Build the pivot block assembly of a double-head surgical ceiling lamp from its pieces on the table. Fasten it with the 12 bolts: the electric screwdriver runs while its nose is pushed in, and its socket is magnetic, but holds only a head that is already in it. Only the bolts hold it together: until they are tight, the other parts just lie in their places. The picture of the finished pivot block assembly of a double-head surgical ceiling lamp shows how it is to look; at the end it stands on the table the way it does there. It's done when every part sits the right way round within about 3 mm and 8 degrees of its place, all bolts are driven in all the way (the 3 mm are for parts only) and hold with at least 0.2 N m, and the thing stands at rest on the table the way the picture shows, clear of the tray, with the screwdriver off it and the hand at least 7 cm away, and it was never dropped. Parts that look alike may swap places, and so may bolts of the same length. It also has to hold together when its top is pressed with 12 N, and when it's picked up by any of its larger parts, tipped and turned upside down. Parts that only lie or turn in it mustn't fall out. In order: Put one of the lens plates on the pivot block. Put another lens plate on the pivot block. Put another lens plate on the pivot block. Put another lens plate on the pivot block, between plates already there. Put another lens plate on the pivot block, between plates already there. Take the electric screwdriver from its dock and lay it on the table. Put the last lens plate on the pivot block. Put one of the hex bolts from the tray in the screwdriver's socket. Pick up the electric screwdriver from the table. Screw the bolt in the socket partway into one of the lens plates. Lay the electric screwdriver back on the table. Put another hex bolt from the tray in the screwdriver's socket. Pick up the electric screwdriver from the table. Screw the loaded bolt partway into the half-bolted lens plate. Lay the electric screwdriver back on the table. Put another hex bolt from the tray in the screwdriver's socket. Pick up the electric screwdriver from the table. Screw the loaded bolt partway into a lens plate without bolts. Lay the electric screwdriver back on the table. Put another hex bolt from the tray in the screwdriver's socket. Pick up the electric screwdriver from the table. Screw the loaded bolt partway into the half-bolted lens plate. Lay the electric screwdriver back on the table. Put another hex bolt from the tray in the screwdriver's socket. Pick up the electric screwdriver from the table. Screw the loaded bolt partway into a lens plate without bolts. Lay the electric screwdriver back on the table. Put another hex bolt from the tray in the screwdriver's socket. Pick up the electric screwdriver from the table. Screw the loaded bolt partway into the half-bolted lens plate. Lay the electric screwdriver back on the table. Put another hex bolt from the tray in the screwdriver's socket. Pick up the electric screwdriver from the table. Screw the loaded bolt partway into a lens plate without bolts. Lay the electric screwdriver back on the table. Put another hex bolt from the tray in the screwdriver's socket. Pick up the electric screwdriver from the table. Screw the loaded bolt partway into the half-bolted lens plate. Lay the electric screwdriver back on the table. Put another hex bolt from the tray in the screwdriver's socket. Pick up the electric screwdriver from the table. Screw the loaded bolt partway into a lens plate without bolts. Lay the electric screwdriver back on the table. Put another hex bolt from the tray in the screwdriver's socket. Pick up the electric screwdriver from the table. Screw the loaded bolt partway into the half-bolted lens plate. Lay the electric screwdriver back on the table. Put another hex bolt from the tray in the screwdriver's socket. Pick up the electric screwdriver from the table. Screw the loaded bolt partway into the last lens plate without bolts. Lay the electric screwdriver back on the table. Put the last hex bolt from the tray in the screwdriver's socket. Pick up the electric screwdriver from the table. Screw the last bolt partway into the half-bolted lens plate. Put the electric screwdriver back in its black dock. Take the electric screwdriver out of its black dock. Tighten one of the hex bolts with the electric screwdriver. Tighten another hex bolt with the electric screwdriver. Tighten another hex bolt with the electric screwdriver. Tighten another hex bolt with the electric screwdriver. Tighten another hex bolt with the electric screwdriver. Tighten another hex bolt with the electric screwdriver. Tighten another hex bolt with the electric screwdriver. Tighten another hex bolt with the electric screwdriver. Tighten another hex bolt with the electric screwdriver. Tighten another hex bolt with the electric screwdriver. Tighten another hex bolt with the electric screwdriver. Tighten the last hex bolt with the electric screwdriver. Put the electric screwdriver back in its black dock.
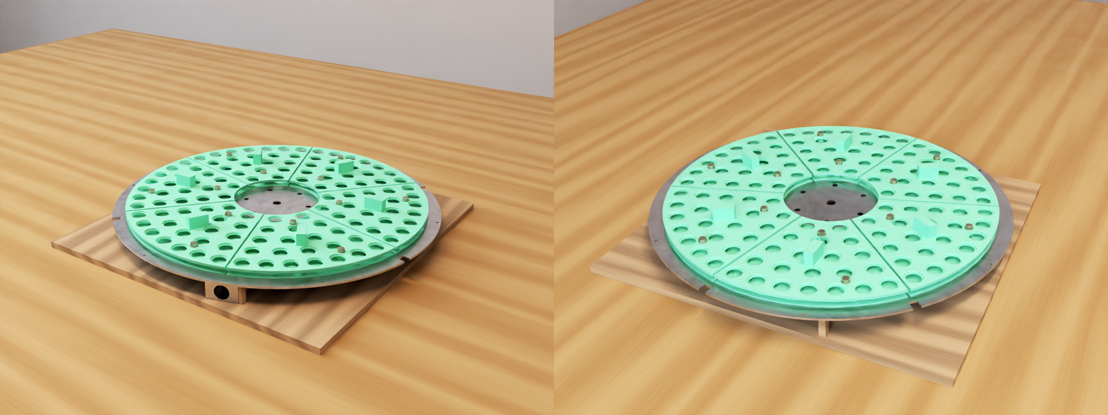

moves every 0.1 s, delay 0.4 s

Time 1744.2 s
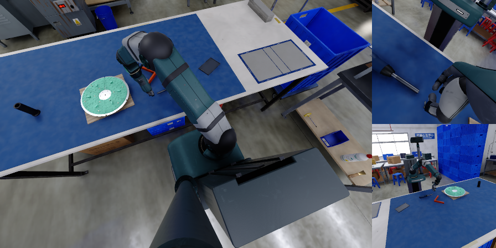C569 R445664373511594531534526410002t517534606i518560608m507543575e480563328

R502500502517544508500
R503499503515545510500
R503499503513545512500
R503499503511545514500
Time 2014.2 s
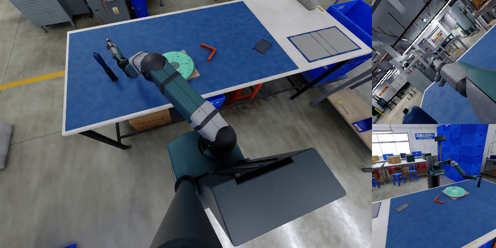C569 R375634422401500514514500599000t565595580i523581605m505584611e473583336

R474499485500496500500
R475499483500496500500
R479498484500497500500
R482499486500497500500
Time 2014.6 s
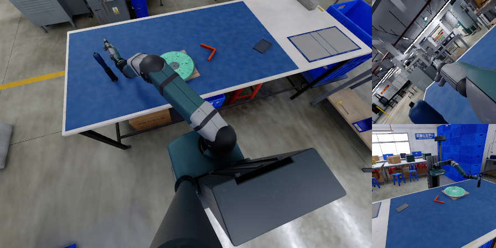C569 R371634419401500512512500599000t565595580i523581605m505584611e471585335

R487500490500498500500
R490500493500498500500
R494500495
hold
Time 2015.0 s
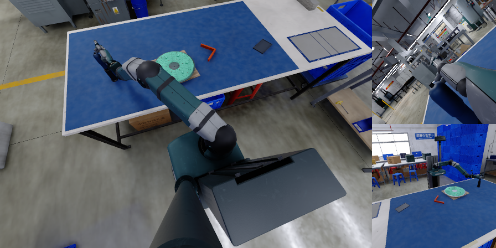C569 R360633413400500506506500600000t565595580i523581605m505584611e467589332

R500500500
Ri499479484m500476483
Ri499476479m500473477
Ri500488491m500487491
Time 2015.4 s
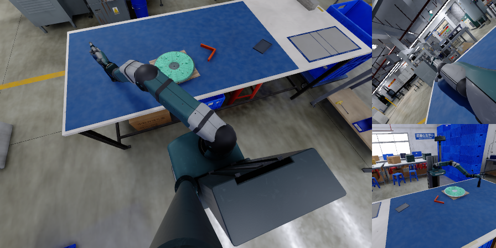C569 R356633409400500504504500600000t565596580i523581605m505584611e466591331

Ri501498498m500498498
Ri501498498m500498498
Ri500497497m500497496
Ri500497496m501496496
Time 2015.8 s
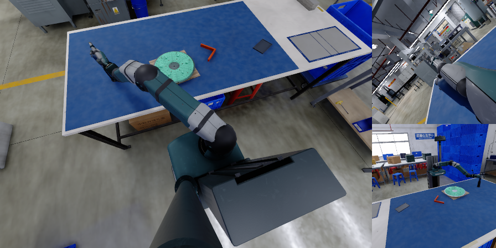C569 R356633409400500504504500600000t565595580i522563593m505564597e466591331

Ri500497496m501497495
Rm500497495
Ri500497496m500497496
Ri500498496m500498496
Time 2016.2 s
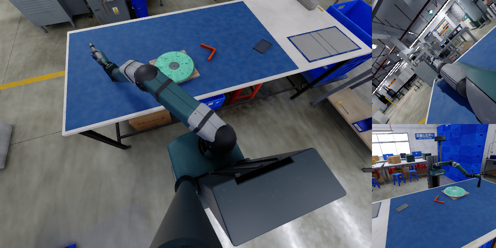C569 R356633409400500504504500600000t565595580i522559588m504560592e466591331

Ri500498496m500498496
Ri500498498m500499498
Ri500503505m500503507
Ri500514516m500515520
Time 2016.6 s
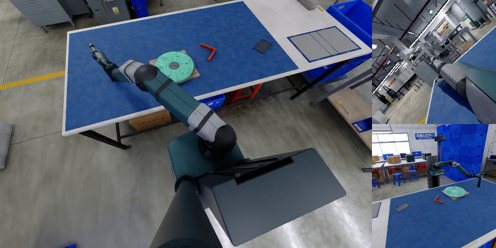C569 R356633409400500504504500600000t565595580i522557585m505556587e465591331

Ri501522518m500524522
Ri501516512m500519515
Ri501513506m500514507
Rt499501500m500509504
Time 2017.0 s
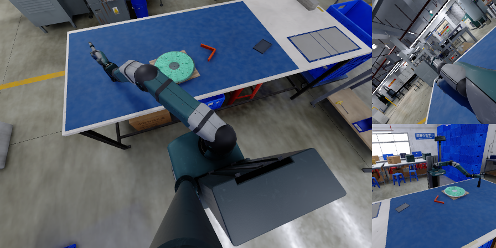C569 R355633409400500504504500600000t565595580i522556585m505555586e465591331

hold
R500500500
R499499500t498501500
hold
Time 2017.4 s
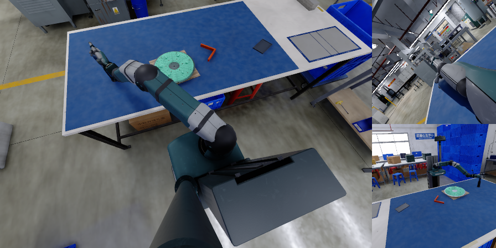C569 R356633409400501504504500600000t565595580i523576603m505578608e465590331

R499499501
Ri499493497m500493497
Rt500499500i499476479m500473477
Ri499482487m500480486
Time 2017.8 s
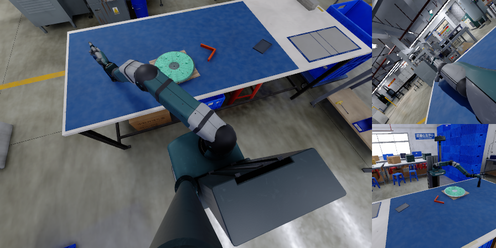C569 R355633409400501504504500600000t565596580i523580605m505584611e465590331

Ri500497498m499496498
Rt499501500i500498498m500498497
Rt497502500m500497496
Rt495503499i500496496m500495495
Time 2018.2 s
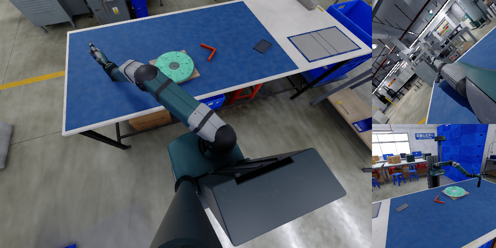C569 R355633409400500504504500600000t564596580i522571599m505574606e466590331

Rt495503499i500496495m500496495
Rt496502499i500497496m500496495
hold
Ri500497496m500497495
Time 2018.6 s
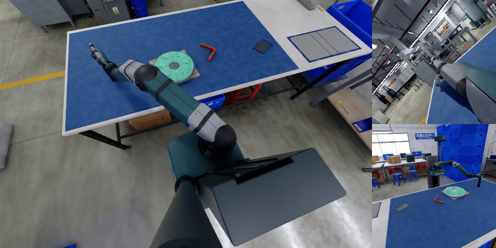C569 R355633409400500504504500600000t563596580i522560590m505562595e466591331

Ri500497496m500497495
Rt503499501
Rt505497501i500498496m500498496
Rt506497501i500498496m500498496
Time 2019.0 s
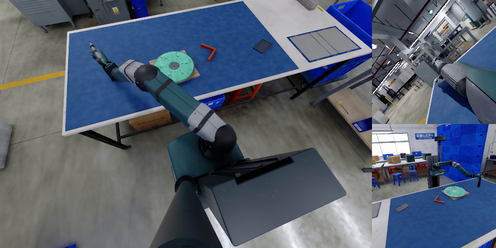C569 R355633409400500504504500600000t558599579i522557585m505557589e465591331

Rm500498496
Ri500498496m500498496
Ri500498496m500498496
Rm500498496
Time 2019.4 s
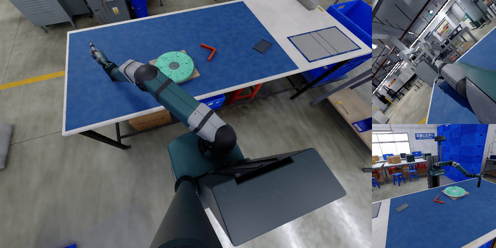C569 R355633409400500504504500600000t560598579i522555583m505555585e465591331

Ri500498496m500498496
Rm500498496
Ri500498496m500498495
hold
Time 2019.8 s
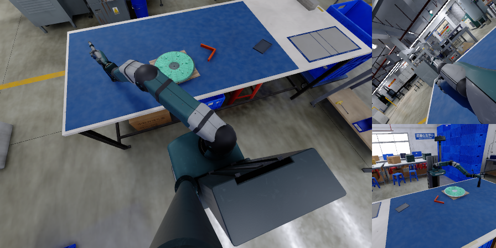C569 R355633409400500504504500600000t564596580i522553582m505553583e465591331

Ri500498496
hold
Ri500498496
R501500499m500498495
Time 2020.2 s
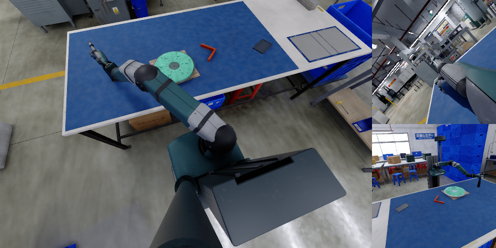C569 R355633409400500504504500600000t564596580i522552581m505552582e465591331

R501495499
R501488500i500498496
R501477500i500498496
R501468500m500499495
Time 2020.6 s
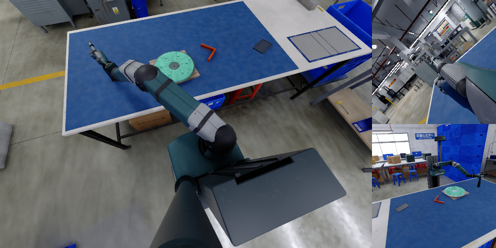C569 R355633409400500504504500600000t564596580i522551581m505551581e465591331

R499461499i500499495m500499495
R498457499i500499495
R499457499m500499495
R500463500500500498500i500499495m500499495
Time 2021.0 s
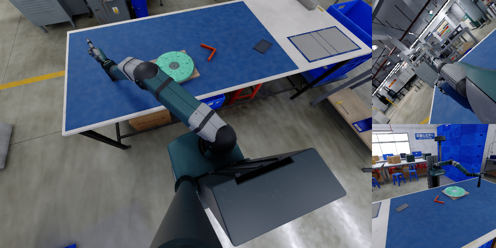C569 R356627409400499504504500600000t564596580i522549580m505550581e466587330

R500473500
R501482499i500499495m500499495
R501492499
Ri500499495m500499495
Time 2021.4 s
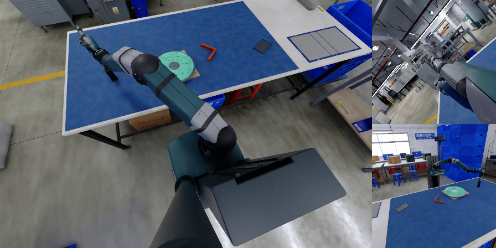C569 R355610409400499503503500600000t564596580i522549580m505549580e469578328

R500499500
hold
Ri500499495m500499495
hold
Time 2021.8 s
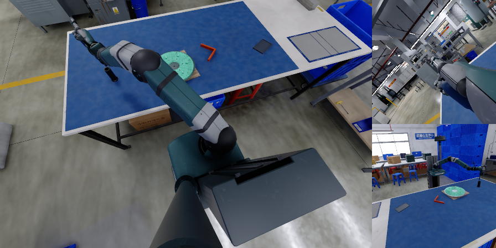C569 R355604409400501503503500600000t565596580i522548579m505548580e470573327

hold
hold
hold
hold
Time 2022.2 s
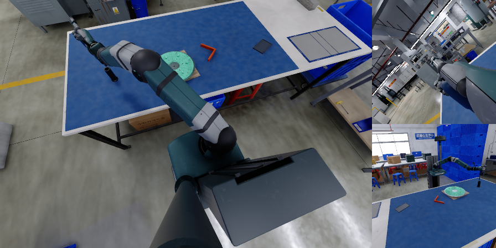C569 R355604409400501503503500600000t565596580i522548579m505548580e470573327

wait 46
R504499502
R511497505500501499500
R523497510500503500500
R534499516500505500500
R541502519500506499500
R543502520500506499500
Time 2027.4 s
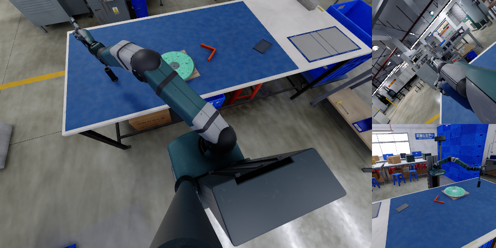C569 R356604410400501504504500600000t565596580i522548579m505547579e470573327

R545502519500506499500m500499495
R546503518500506499500
R547502516500506499500
R548502514500507500500i501499495m500499494
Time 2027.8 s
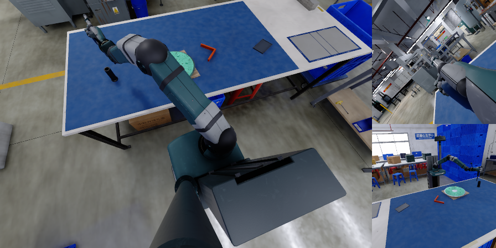C569 R371604417401501511511500599000t565596580i522548579m505547579e476567328

R549502514500507500500
R548503514500507499500
R547503513500507499500i500499495
R547503511500507500500
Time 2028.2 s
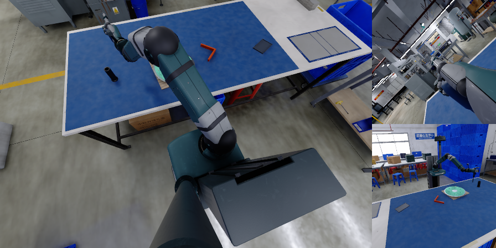C569 R390605424402501520520500598000t565595580i522547579m505547579e484560330

R547503510500507500500
R548502508500507499500
R548503507500507499500
R546504507500507500500
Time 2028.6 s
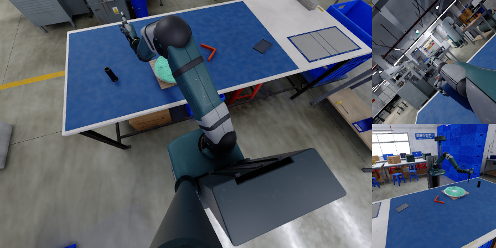C569 R410607430404501529529500596000t565595580i522547579m505547579e491555331

R539507506499506500500
R529511504499504499500
R519514503500503499500
R512517503
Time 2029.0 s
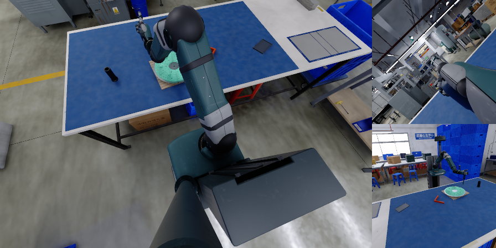C569 R430608433408500539539500592000t565595580i522547579m505546579e499550331

R506518501
R503516500
R501511500
R501504501499500500500
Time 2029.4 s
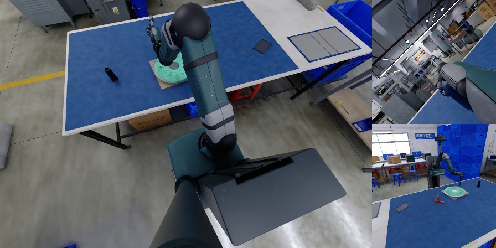C569 R442613435410500544544500590000t565595580i522547578m505546579e502550333

hold
hold
R500499500500500499500
hold
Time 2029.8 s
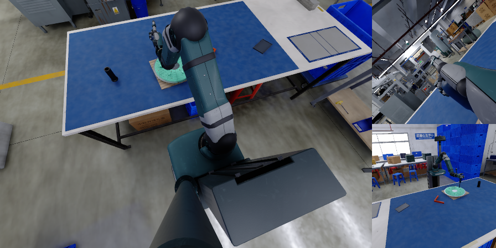C569 R443619435410500545545500590000t565595580i522547578m505546579e502553336

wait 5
R500500500500500500500
R499501500
R499501500500500501500
R500500500501500501500
R500500500
